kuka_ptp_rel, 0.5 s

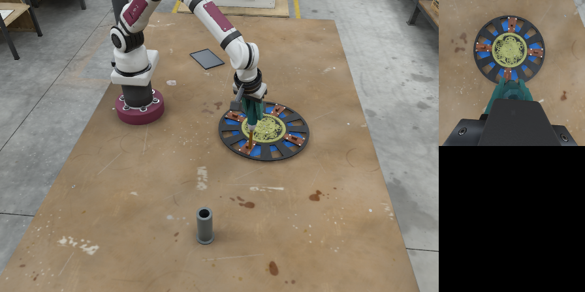R joints 36 36 86 2 75 -132, 406 -185 924, 15 32 -93, 90 -44 -1, 28. Camera 385 -996 1563, -7 72 -69, 100 10 0

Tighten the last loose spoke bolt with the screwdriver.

PTP_REL {A1 0.67, A2 0.86, A3 -0.52, A4 0.00, A5 -0.12, A6 -0.68}
GRIP(0.0)
